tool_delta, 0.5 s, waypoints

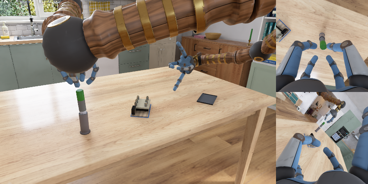R 227 331 1202, -71 0 -71, -71 0 71, 19, tips 0 -19 162, 146 0 157, 0 20 163, -146 0 158. L -242 273 793, 0 100 -1, 0 -1 -100, 52, tips 0 36 179, 36 0 178, 0 -36 179, -35 0 179. Base. Camera 524, 0 38 93, 100 0 0

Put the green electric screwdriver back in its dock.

done
